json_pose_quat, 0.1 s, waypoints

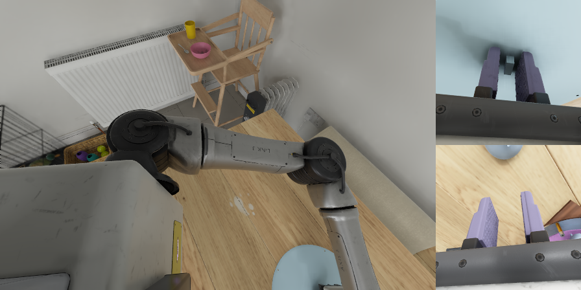R 325 -728 119, -2 -21 -98, -100 10 0, 30. L 444 -104 15, 0 0 -100, -9 -100 0, 22. Base. Camera 165 66 632, 4 49 -87, 100 -8 0
{"right": {"position": [0.325, -0.728, 0.119], "rotation": [0.076, 0.667, -0.737, 0.071], "gripper": 0.030}, "left": {"position": [0.444, -0.104, 0.015], "rotation": [0.002, -0.999, 0.047, 0.000], "gripper": 0.022}, "base": [0.000, 0.000, 0.000]}

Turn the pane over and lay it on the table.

{"right": {"position": [0.323, -0.728, 0.085], "gripper": 0.070}, "left": {"position": [0.443, -0.105, 0.033], "rotation": [0.003, -0.999, 0.047, 0.002]}}
